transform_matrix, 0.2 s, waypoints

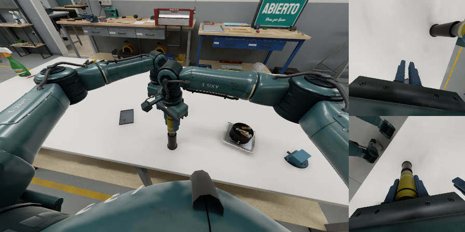R 421 83 152, 0 0 -100, 58 81 0, 37. L 549 170 127, -12 1 -99, -97 20 12, 11. Base. Camera 109 15 523, 69 13 -71, 18 -98 0
right matrix: -0.815 0.580 -0.001 0.421 0.580 0.815 -0.002 0.083 -0.001 -0.002 -1.000 0.152; gripper: 0.037
left matrix: -0.199 -0.973 -0.121 0.549 -0.980 0.199 0.006 0.170 0.018 0.119 -0.993 0.127; gripper: 0.011
base: 0.000 0.000 0.000

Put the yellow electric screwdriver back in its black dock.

right matrix: -0.815 0.580 -0.001 0.421 0.580 0.815 -0.003 0.083 0.000 -0.003 -1.000 0.152; gripper: 0.051
left matrix: -0.193 -0.973 -0.123 0.549 -0.981 0.194 0.005 0.169 0.019 0.122 -0.992 0.128
base: 0.000 0.001 0.000
